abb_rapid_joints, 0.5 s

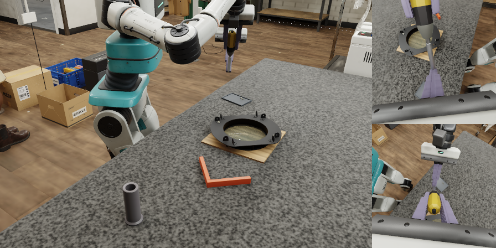R joints 78 44 -59 110 -78 87 -24, 420 -76 1054, 0 50 -87, 100 0 0, 29. L joints 85 40 -93 109 -82 55 -25, 419 10 929, -1 -54 -84, -100 0 1, 0. Torso joints 372. Base. Camera 377 -1290 1400, -9 87 -49, 99 10 0
T_ROB_R: MoveAbsJ [77.8,43.7,-59.0,110.5,-78.2,86.7,-23.5], vmax, fine, tool0;
T_ROB_R: g_MoveTo 29.3;
T_ROB_L: MoveAbsJ [84.6,39.6,-92.6,109.2,-82.3,55.3,-24.9], vmax, fine, tool0;
T_ROB_L: g_MoveTo 0.0;
Set_torso [372.0];
Set_base [0.0,0.0,0.0];

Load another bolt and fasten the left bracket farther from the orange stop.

T_ROB_R: MoveAbsJ [77.5,43.7,-59.1,110.6,-78.3,86.4,-23.5], vmax, fine, tool0;
T_ROB_R: g_MoveTo 19.3;
T_ROB_L: MoveAbsJ [83.9,40.2,-92.5,109.4,-82.3,54.4,-25.7], vmax, fine, tool0;
T_ROB_L: g_MoveTo 0.2;
